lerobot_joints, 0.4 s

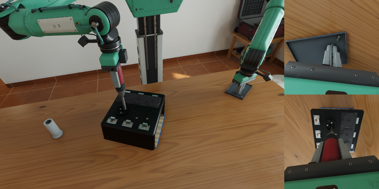R joints 66 52 -73 117 76 -94 -12, 504 -231 294, 0 1 -100, -97 26 0, 36. L joints 37 65 -82 104 -125 57 63, 404 395 15, 0 0 -100, 27 -96 0, 2. Torso joints 783. Camera 964 -194 624, -74 7 -67, 16 98 -8
{"right_j1.pos": 65.9, "right_j2.pos": 51.6, "right_j3.pos": -73.4, "right_j4.pos": 117.0, "right_j5.pos": 75.6, "right_j6.pos": -93.9, "right_j7.pos": -12.3, "right_grip.pos": 33, "left_j1.pos": 36.6, "left_j2.pos": 65.4, "left_j3.pos": -82.3, "left_j4.pos": 103.7, "left_j5.pos": -125.0, "left_j6.pos": 57.0, "left_j7.pos": 63.4, "left_grip.pos": 1, "t1.pos": 783.1}

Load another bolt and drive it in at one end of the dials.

{"right_j1.pos": 65.7, "right_j2.pos": 51.7, "right_j3.pos": -73.4, "right_j4.pos": 117.1, "right_j5.pos": 75.4, "right_j6.pos": -93.6, "right_j7.pos": -12.2, "right_grip.pos": 0, "left_j1.pos": 36.6, "left_j2.pos": 65.4, "left_j3.pos": -82.3, "left_j4.pos": 103.7, "left_j5.pos": -125.0, "left_j6.pos": 57.0, "left_j7.pos": 63.4, "left_grip.pos": 0, "t1.pos": 783.0}
